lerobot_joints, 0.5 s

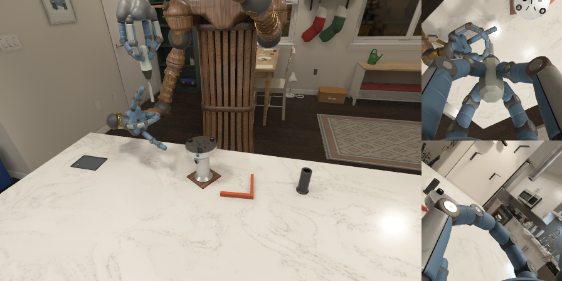R joints 86 19 -72 106 118 -74 18, 621 -212 1028, 34 91 23, 94 -35 1, 0, tips 0 -8 162, 131 0 168, 0 8 162, -131 0 168. L joints -4 111 -79 69 106 -107 -10, 623 -202 1284, 0 0 -100, -5 100 0, 27, tips 0 22 178, 24 0 177, -1 -24 178, -23 1 177. Torso joints 293. Base. Camera 1384 189 1434, -83 -18 -53, -19 98 -5
{"right_j1.pos": 86.5, "right_j2.pos": 19.2, "right_j3.pos": -72.1, "right_j4.pos": 106.4, "right_j5.pos": 118.1, "right_j6.pos": -73.9, "right_j7.pos": 18.0, "right_grip.pos": 0, "right_thumb_x.pos": 0.0, "right_thumb_y.pos": -7.8, "right_thumb_z.pos": 161.9, "right_index_x.pos": 131.5, "right_index_y.pos": 0.0, "right_index_z.pos": 168.4, "right_middle_x.pos": -0.1, "right_middle_y.pos": 8.3, "right_middle_z.pos": 161.9, "right_ring_x.pos": -131.2, "right_ring_y.pos": 0.0, "right_ring_z.pos": 168.2, "left_j1.pos": -3.6, "left_j2.pos": 111.1, "left_j3.pos": -79.4, "left_j4.pos": 69.2, "left_j5.pos": 106.3, "left_j6.pos": -106.6, "left_j7.pos": -10.2, "left_grip.pos": 14, "left_thumb_x.pos": 0.0, "left_thumb_y.pos": 22.4, "left_thumb_z.pos": 178.2, "left_index_x.pos": 23.7, "left_index_y.pos": -0.4, "left_index_z.pos": 177.2, "left_middle_x.pos": -0.5, "left_middle_y.pos": -24.3, "left_middle_z.pos": 177.9, "left_ring_x.pos": -22.8, "left_ring_y.pos": 0.5, "left_ring_z.pos": 177.5, "t1.pos": 293.2, "forward.pos": 0.0, "left.pos": 0.0, "turn_left.pos": 0.0}

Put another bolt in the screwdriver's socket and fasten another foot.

{"right_j1.pos": 86.5, "right_j2.pos": 19.2, "right_j3.pos": -72.2, "right_j4.pos": 106.4, "right_j5.pos": 118.1, "right_j6.pos": -73.9, "right_j7.pos": 18.0, "right_grip.pos": 0, "right_thumb_x.pos": 0.0, "right_thumb_y.pos": -7.0, "right_thumb_z.pos": 161.3, "right_index_x.pos": 130.7, "right_index_y.pos": 0.0, "right_index_z.pos": 168.4, "right_middle_x.pos": -0.1, "right_middle_y.pos": 6.1, "right_middle_z.pos": 160.5, "right_ring_x.pos": -131.2, "right_ring_y.pos": 0.0, "right_ring_z.pos": 168.1, "left_j1.pos": -4.6, "left_j2.pos": 109.0, "left_j3.pos": -82.3, "left_j4.pos": 70.3, "left_j5.pos": 105.4, "left_j6.pos": -103.5, "left_j7.pos": 0.8, "left_grip.pos": 6, "left_thumb_x.pos": 0.0, "left_thumb_y.pos": -1.5, "left_thumb_z.pos": 163.3, "left_index_x.pos": -7.2, "left_index_y.pos": -0.3, "left_index_z.pos": 157.2, "left_middle_x.pos": -1.3, "left_middle_y.pos": 7.7, "left_middle_z.pos": 157.8, "left_ring_x.pos": 8.1, "left_ring_y.pos": 0.5, "left_ring_z.pos": 157.5, "t1.pos": 293.7, "forward.pos": 0.1, "left.pos": 0.1, "turn_left.pos": 0.0}
